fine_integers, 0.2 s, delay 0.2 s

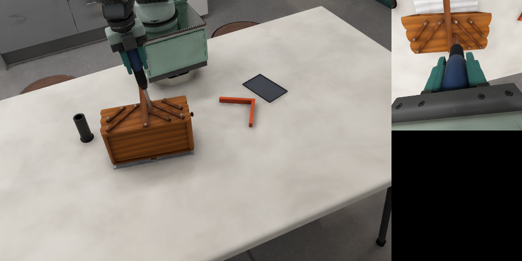R 372 -199 335, 4 8 -100, 7 99 9, 34. Camera 1240 -337 920, -67 22 -70, 39 92 -8
37186,-19919,33472,1114,31037,1309,3421

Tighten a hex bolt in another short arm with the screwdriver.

37180,-19918,33372,3464,30865,1293,104
